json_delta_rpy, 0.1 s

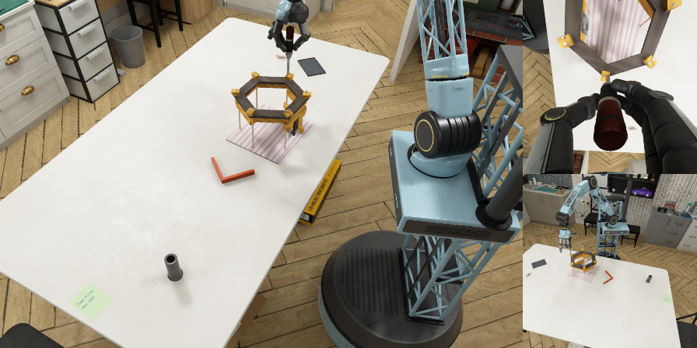R 542 -509 336, 3 0 -100, 96 -28 3, 15, tips 0 -23 174, 30 10 175, 0 15 177, -30 95 176. Base. Camera 464 934 1154, 9 -67 -73, -99 -13 0

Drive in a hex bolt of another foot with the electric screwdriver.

{"arm": {"grip": 0.00}}
